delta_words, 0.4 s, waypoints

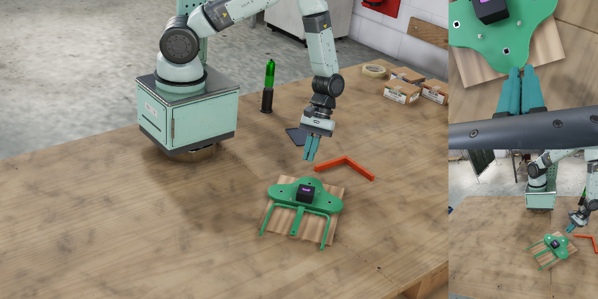R 300 894 1446, -20 89 -42, -91 -1 42, 6. Camera 1736, 3 52 85, 100 -5 0

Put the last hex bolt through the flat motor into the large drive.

R right 3 up 10 near 94 tipaway 15 ccw 20 tipright 4 close 6
